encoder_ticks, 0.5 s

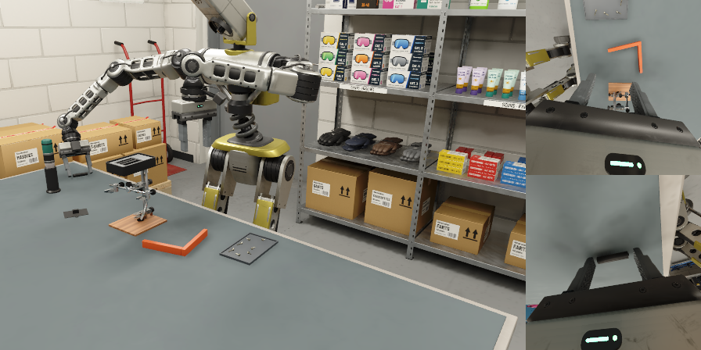R joints 43 82 -96 53 -21 61 -128, 289 -572 16, 24 48 -84, -90 45 0, 68. L joints 90 32 -80 90 -90 100 131, 480 131 275, 0 0 -100, 95 -30 0, 62. Torso joints 437. Base. Camera 1419 835 595, -83 -44 -33, -48 88 2
2537,2979,956,2648,1812,2745,593,68,3069,2408,1140,3069,1023,3186,3536,62,437,0,0,2048

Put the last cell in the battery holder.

2537,2980,956,2649,1813,2743,592,52,3069,2408,1140,3069,1023,3186,3536,62,437,0,0,2048
